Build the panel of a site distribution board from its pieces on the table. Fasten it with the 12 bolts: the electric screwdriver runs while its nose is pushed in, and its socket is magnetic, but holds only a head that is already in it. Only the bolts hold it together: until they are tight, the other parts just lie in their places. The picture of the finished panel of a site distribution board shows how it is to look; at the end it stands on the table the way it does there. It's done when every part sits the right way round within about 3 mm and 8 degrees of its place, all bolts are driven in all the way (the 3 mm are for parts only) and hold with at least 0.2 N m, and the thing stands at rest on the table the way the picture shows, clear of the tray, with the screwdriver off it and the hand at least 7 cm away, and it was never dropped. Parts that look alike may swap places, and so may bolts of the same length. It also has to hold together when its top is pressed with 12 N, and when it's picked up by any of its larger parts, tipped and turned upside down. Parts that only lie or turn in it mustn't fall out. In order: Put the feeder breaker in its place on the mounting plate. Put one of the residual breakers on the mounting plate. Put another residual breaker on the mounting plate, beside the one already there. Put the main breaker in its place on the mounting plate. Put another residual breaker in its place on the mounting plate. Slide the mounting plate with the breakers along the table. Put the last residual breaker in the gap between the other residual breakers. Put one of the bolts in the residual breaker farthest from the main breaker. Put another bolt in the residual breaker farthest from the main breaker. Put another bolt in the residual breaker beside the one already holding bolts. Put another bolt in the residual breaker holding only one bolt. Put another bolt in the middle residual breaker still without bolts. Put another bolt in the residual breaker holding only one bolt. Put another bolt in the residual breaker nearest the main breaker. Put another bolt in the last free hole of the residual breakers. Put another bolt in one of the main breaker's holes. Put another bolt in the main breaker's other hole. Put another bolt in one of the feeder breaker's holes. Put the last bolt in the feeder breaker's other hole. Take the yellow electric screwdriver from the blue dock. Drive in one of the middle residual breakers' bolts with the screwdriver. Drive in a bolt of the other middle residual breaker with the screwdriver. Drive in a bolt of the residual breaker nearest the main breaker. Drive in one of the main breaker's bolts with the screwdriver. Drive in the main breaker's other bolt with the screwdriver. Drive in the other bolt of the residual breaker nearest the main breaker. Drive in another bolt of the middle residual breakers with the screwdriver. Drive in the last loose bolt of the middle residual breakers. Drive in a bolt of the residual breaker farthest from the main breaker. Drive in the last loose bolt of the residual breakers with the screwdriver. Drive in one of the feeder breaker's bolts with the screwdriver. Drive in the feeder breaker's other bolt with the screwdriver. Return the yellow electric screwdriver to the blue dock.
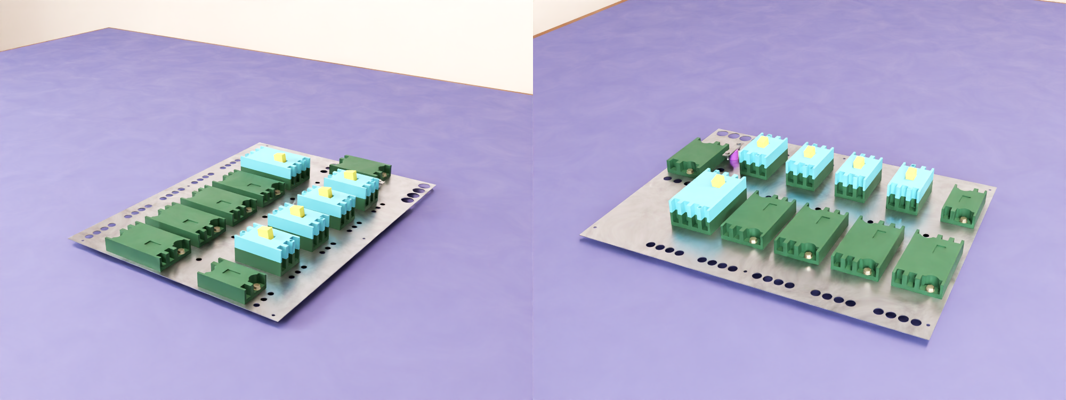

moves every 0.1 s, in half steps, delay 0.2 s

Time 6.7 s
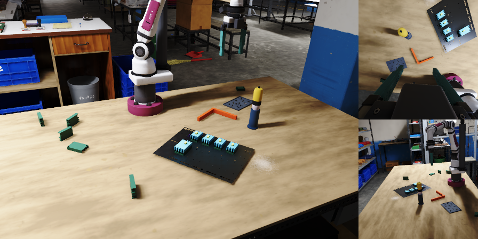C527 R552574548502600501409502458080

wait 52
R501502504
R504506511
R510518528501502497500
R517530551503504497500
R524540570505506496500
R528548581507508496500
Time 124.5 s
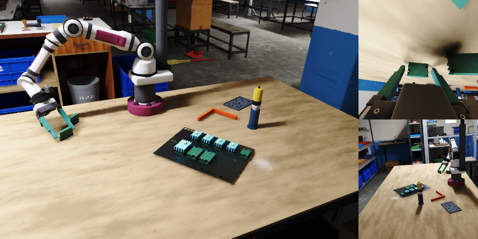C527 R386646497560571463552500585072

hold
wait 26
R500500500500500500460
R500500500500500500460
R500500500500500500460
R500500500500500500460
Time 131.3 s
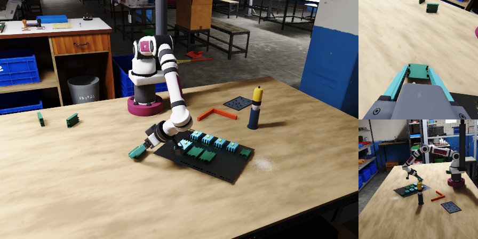C527 R461646469436571530544502590057

hold
hold
hold
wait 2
R500502500500500500515
hold
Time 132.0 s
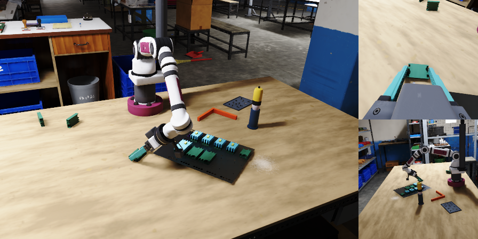C527 R461647469436571530545502589057

R500500500
hold
hold
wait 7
R500500500499500496500
R500500500496500493500
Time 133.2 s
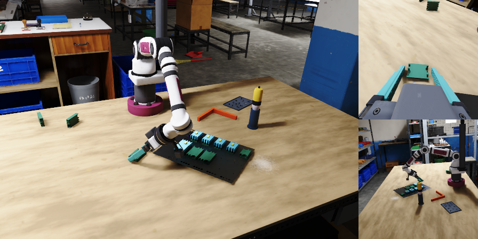C527 R461647469436571530545502589072

R502502499491500486500
R504502499487500475500
R504500499483500463500
R505500496480500458500
R505500496480500460500
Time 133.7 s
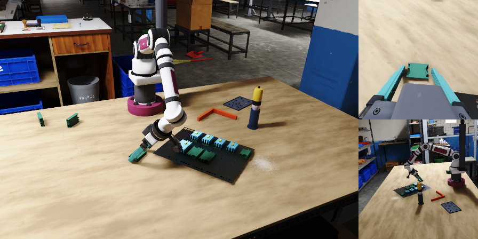C527 R462648469451584523545502589072

R504500499482500466500
R502500499487502475500
R499500498493502485500
R499500498
R500500500499500498500
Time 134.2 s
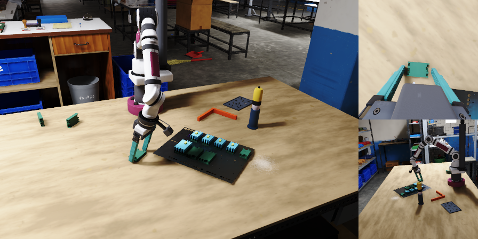C527 R462648468476596510546502589072

hold
hold
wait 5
R500500500500500500460
R500500500500500500460
R500500500500500500460
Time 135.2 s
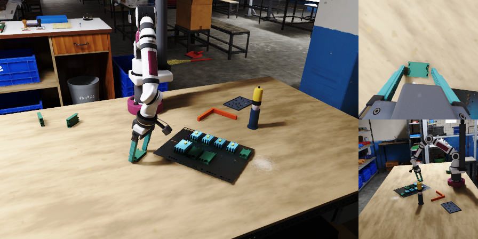C527 R462648468476597510546502589071

R500500500500500500490
R500500500500500500490
R500500500500500500490
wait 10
R500496500
R502492499
R506482504
R510472509
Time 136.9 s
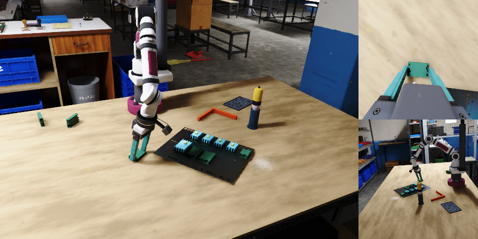C527 R462647468476597510546502589057

R524470521500502500500
R540476537501506497500
R558482552501506497500
R570488563502506499500
R576490567502506499500
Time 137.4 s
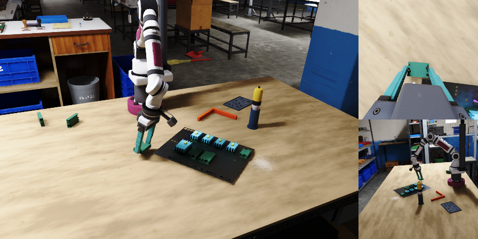C527 R471640476477597510548503588057

R576492567
R575492565
R573494566
R566500558
R557508548502500499500
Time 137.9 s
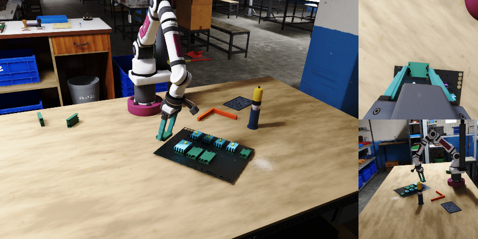C527 R489638492477597510550503586057

R539518533
R521528518
R509524508502500499500
R503516503
hold
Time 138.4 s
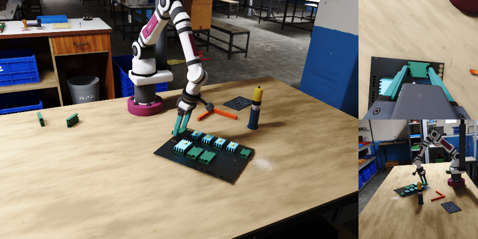C527 R500643502476597511550502587057

R500502500
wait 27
R500502500
R500506500
R500508500
R502510499
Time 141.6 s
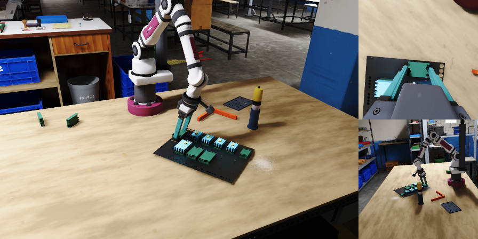C527 R500644502477597511550502587057

R502508499
R500506500
hold
hold
hold
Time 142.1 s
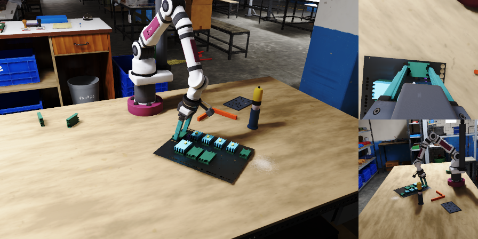C527 R500646502477597511550502587057

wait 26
R500504500500500500514
R500504500500500500507
hold
hold
hold
hold
hold
hold
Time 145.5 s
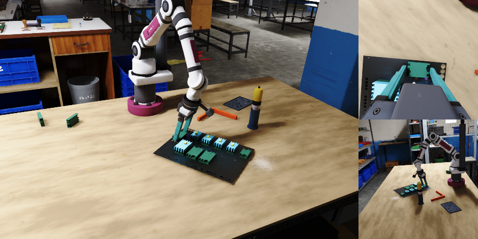C527 R500646502477597511550502587064

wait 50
R500498500
R502494499
R500490500
R498480501
R490470501500500500516
R470468506498498501500
R451472510497494499500
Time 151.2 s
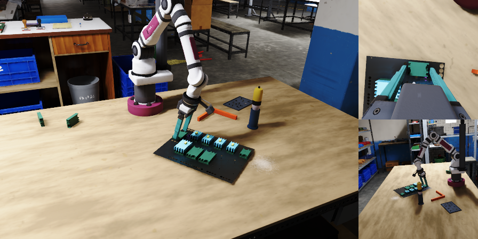C527 R499642502477597511550502587064

R429478514496494499500
R411482517496494501500
R401486519495496504500
R399488519496498506500
R399486519498500507500
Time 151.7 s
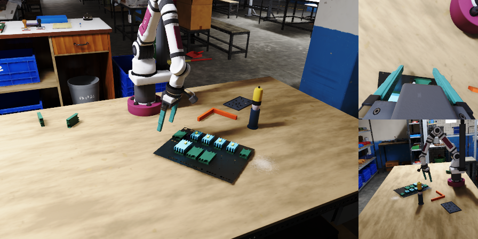C527 R479636506478597506546505589080

R398486518499504509500
R398486518499506511500
R396484518500508513500
R396484518502510512500
R396484518503510514500
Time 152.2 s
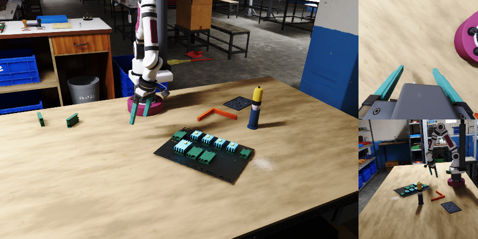C527 R449632511472596506550509586080

R396484518505510515500
R396484518507508515500
R396484518509506514500
R396484516511504513500
R398484518513502513500
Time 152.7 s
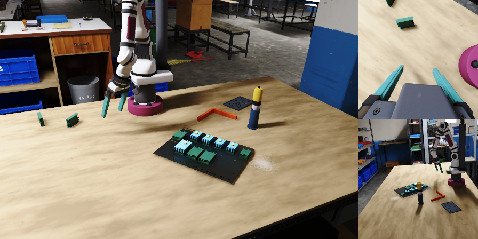C527 R424628515465593513555509583080

R400484517515498512500
R408486514514496510500
R422488512513496508500
R448490507511496507500
R470494504506498506500
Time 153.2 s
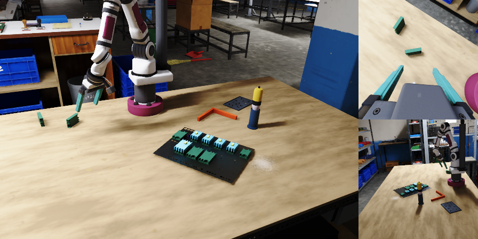C527 R399625520459588523554503584080

R486498503
hold
hold
hold
hold
